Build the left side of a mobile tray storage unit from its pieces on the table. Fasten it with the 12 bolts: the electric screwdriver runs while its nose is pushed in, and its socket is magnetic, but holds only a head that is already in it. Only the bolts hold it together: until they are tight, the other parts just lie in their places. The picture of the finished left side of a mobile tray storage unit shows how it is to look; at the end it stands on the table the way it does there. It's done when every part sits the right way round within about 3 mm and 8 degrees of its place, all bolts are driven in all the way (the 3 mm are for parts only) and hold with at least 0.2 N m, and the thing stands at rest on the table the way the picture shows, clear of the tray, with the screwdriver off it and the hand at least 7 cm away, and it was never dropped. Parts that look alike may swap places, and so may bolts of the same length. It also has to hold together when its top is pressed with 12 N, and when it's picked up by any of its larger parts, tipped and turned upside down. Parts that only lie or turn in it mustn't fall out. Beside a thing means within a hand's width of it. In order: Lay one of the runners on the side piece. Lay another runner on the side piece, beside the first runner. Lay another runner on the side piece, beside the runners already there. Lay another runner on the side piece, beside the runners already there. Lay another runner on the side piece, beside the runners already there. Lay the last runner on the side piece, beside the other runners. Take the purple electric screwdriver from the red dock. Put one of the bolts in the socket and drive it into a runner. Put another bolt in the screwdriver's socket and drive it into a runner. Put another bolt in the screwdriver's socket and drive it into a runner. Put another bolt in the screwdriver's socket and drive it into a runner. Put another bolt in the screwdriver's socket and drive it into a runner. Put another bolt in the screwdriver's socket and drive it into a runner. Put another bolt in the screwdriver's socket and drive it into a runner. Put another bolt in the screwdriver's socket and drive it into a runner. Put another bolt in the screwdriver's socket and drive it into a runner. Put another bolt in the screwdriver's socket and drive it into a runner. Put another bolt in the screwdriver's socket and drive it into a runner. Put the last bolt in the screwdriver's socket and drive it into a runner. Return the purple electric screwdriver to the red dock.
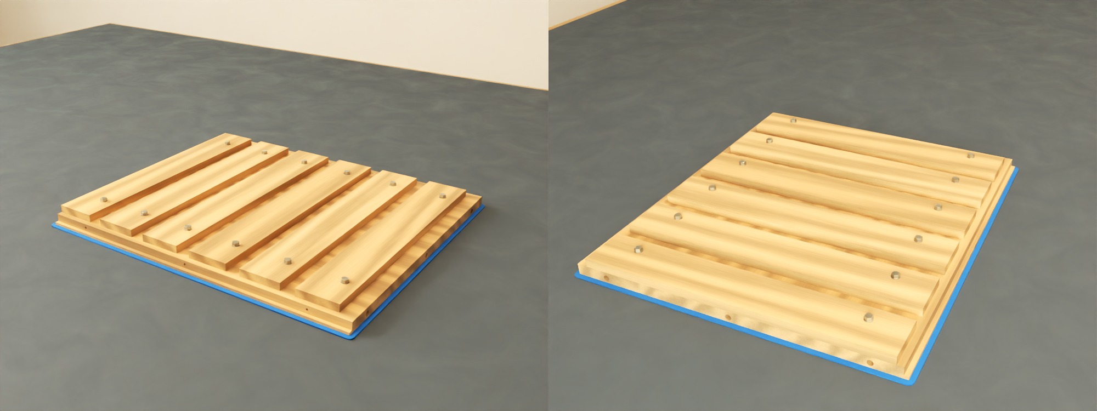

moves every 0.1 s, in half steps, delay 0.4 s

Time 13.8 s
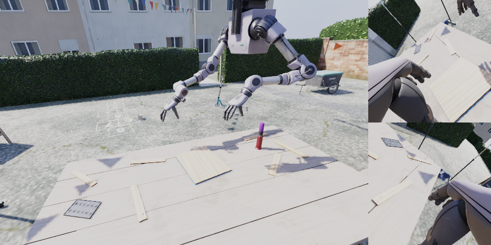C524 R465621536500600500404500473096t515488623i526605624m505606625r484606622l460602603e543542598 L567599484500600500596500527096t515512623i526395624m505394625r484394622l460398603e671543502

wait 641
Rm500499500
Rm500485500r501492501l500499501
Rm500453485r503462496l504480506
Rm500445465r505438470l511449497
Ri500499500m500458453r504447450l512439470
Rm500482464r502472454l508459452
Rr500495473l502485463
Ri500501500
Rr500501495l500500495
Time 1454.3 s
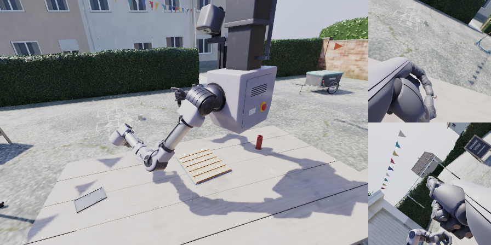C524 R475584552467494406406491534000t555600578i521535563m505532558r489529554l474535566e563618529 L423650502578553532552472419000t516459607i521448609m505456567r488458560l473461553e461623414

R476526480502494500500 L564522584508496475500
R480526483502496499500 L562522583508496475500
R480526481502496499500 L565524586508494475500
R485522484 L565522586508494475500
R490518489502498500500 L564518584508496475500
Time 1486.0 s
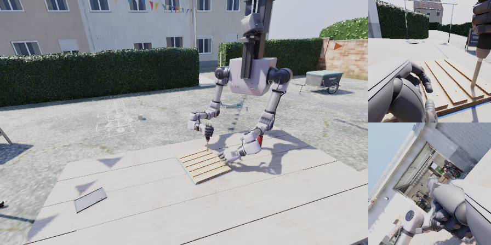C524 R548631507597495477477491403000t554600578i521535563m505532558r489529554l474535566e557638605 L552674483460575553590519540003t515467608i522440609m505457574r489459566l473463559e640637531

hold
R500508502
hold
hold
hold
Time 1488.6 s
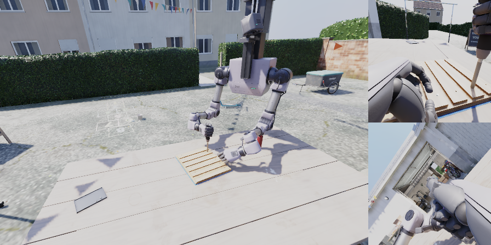C524 R548631507597495477477491403000t555599578i521535563m505531558r489529553l474535565e558638605 L552674483460575553590519540003t515467608i522440609m505457574r489459566l473463559e640637531

R500480500
R500474500r500501497
R500472500
R500474500
R500480500
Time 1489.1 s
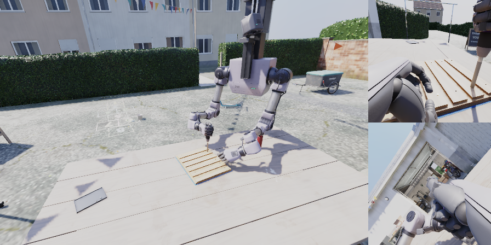C524 R548629507597494477477491403000t555599578i521535563m505531558r489529553l474535565e557638606 L552674483460575553590519540003t515467608i522440609m505457574r489459566l473463559e640637531

R500488500
hold
hold
hold
hold
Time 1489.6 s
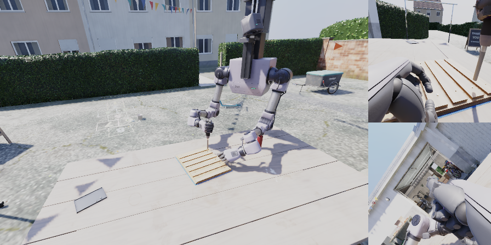C524 R548623507597494477477491403000t555599578i521535563m505531558r489529553l474535565e557637606 L552674483460575553590519540003t515467608i522440609m505457574r489459566l473463559e640637531

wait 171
L500500498t501499500i500501500
R494496499 L510500494501498496500t501498500
R491494496500502502500 L522500487504496491500t501496499i500504498m500500498r500500498l500500499
R489492495 L541498475508492485500t501494498i500506497m500500497r500500497l500500497
R489492495500502500500 L559496461512486478500t501494498m500500497r500500497
R484490496500502500500 L580498452515482473500t499502501i500498502m500500502r500501502l500500501
R479486495500504500500 L591500448516478469500t499504502l500500503
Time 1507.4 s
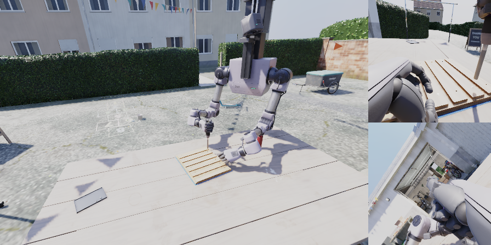C524 R547622507597494477476491403000t555599578i521535563m505531558r489529553l474535565e556637606 L554674482462575554590516542001t516465608i522442609m505457573r489459566l473463559e642638530

R473484493 L596500445516476467500
R473482491500504502500 L594498443516474467500
R468480488500504502500 L593498440514474468500
R462478487500506500500 L595500441512472468500
R458476486500506500500 L594500443510472469500
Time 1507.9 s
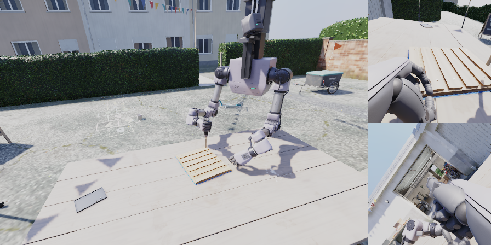C524 R542619506596494475474491404000t555599578i521535563m505531558r489529553l474535565e551636606 L575674470471576558582489557000t516464608i522443610m505457574r489460566l473463559e655638522

R458476486500506500500 L592498442508470469500
R460474486500506502500 L594498445507468471500
R460472488500506502500 L594498445505468470500
R458472488500506500500 L598500446505466470500
R460474486500504500500 L593500449503466472500
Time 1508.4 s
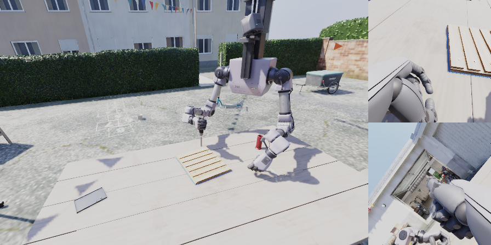C524 R532614502595494470470490405000t555599578i521535563m505531558r489529553l474535565e543634604 L600673454477578559558462572000t515465608i522442610m505457574r489460566l473462560e673635509

R458472486500506500500 L595498447500466473500
R460472486500506500500 L593496447498466475500
R460474486500506502500 L593498449496464474500
R462474487500506502500 L591500448496464474500
R464476489 L591502446494464476500
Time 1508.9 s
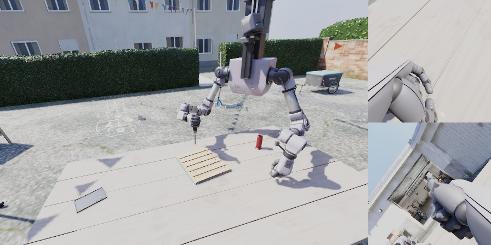C524 R523608499594494466466490407000t555599578i521535563m505531558r489529553l474535565e535630601 L622673441480581555525450583000t515465608i522442610m505457574r489460566l473462560e689626500

R469478490500504500500 L593504447491464477500
R474484489500504500500 L595502449489464477500
R476486490500504500500 L597500450487464476500
R479488493 L599498448485464478500
R484490496 L597500448482466479500
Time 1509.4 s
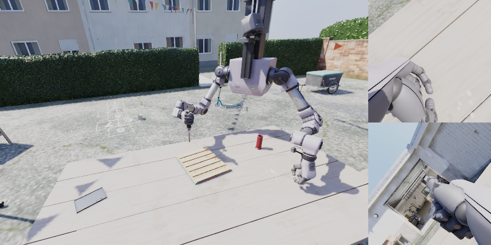C524 R513601496592494462462490408000t555599578i521535563m505531558r489529553l474535565e528626598 L646673426481587545487452587000t515465608i522442610m505457574r489460566l473462560e700617494

R488492497501502502500 L595500449482466479500
R488494497 L593500449480466481500
R492494498500502500500 L593500447478466482500
L593502449476466482500
L583502454478470482500
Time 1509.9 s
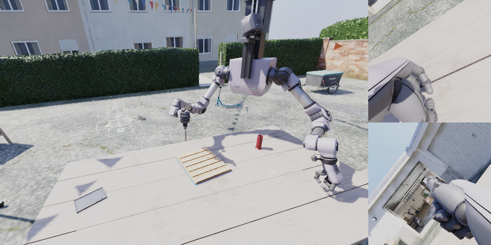C524 R508598494591493460460490409000t555599578i521535563m505531558r489529553l474535565e525624596 L671673412487595529452468582000t515465608i522442610m505457574r489460566l473462560e706610490

L569502463479476485500
L550502471484482490500
L534500479489488493500
L515500489495494497500
hold
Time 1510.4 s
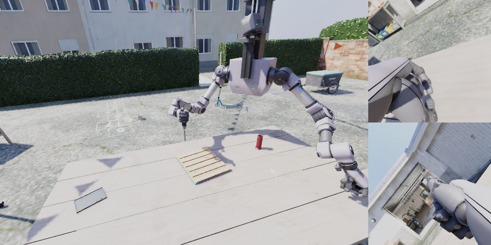C524 R506597494591493459458490410000t555599578i521535563m505531558r489529553l474535565e525624596 L696673397497600506425494566000t515465608i522442610m505457574r489460566l473462560e705609488

hold
hold
hold
hold
B502499497
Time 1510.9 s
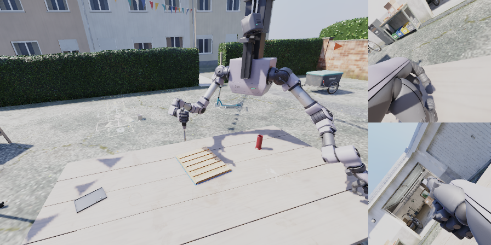C524 R506597494591493459458490410000t555599578i521535563m505531558r489529553l474535565e525624596 L701674394500600501421499562000t515465608i522442610m505457574r489460566l473462560e704610487

B507497486
B515494470
B523490454
B530486441
B534484433
B536483428
